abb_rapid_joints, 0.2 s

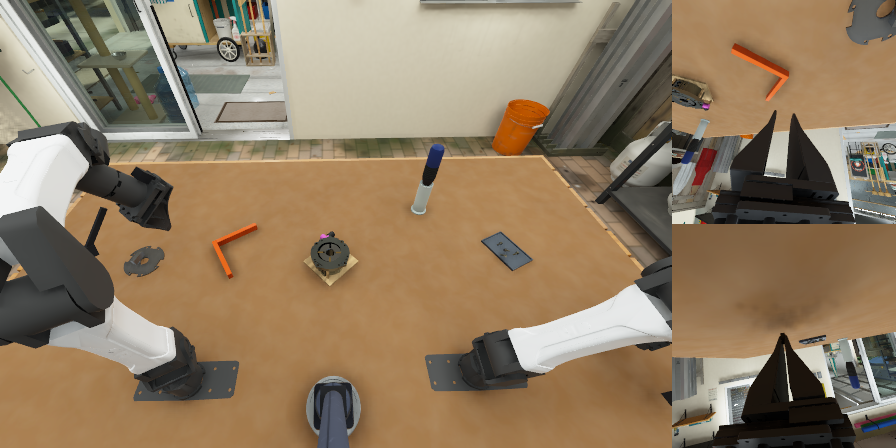R joints -93 27 99 71 45 -112, 136 -624 787, 72 18 -68, -22 98 3, 4. L joints -24 -4 98 72 64 -60, 341 380 930, 38 -32 -87, 63 78 0, 20. Camera -82 -2 1403, 66 -2 -75, -3 -100 0
T_ROB_R: MoveAbsJ [-92.7,26.7,99.3,71.5,45.1,-111.9], vmax, fine, tool0;
T_ROB_R: g_MoveTo 3.9;
T_ROB_L: MoveAbsJ [-24.1,-4.0,97.9,71.7,63.5,-59.7], vmax, fine, tool0;
T_ROB_L: g_MoveTo 20.1;

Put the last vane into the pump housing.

T_ROB_R: MoveAbsJ [-88.8,23.9,100.3,72.7,45.2,-105.5], vmax, fine, tool0;
T_ROB_R: g_MoveTo 1.8;
